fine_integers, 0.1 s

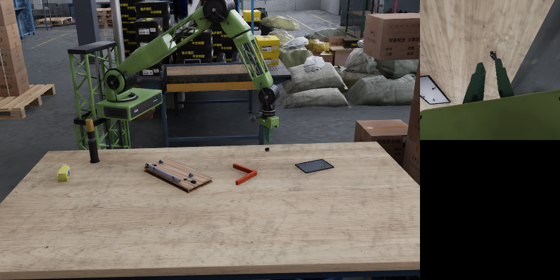R 888 14 54, -1 0 -100, -76 65 0, 22. Base. Camera 1422 -1898 845, -38 85 -37, 92 39 -3
88802,1414,5382,13040,-28499,-17,2162,0,0,0

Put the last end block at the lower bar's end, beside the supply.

88788,1499,5351,13043,-28498,-22,2162,-1563,-643,259
